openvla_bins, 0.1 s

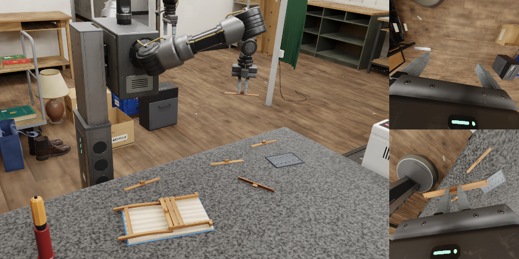R 218 -177 1650, -4 90 44, 99 8 -7, 17. L -149 -560 2126, -5 90 44, -46 -41 79, 110. Base. Camera 829, 5 -90 -44

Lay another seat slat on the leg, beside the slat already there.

128 131 123 127 130 129 0 134 129 126 129 131 130 255 128 128 120
